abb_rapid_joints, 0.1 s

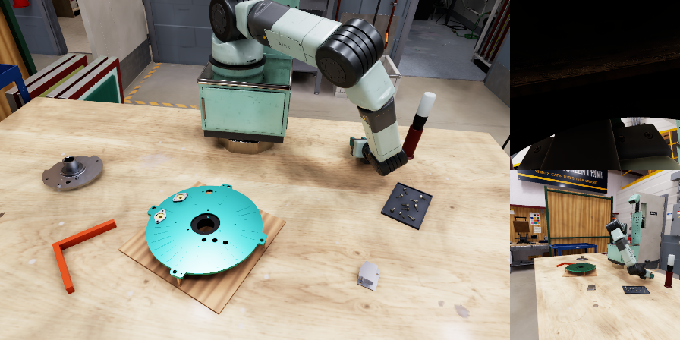R joints -42 84 29 90 21 58 33, 3 364 23, -91 -12 -39, 13 -99 0, 26. Camera 916 107 600, -78 -6 -62, -11 99 3
MoveAbsJ [-41.8,84.0,29.4,89.8,20.6,58.5,32.6], vmax, fine, tool0;
g_MoveTo 25.6;

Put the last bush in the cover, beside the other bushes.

g_MoveTo 0.0;
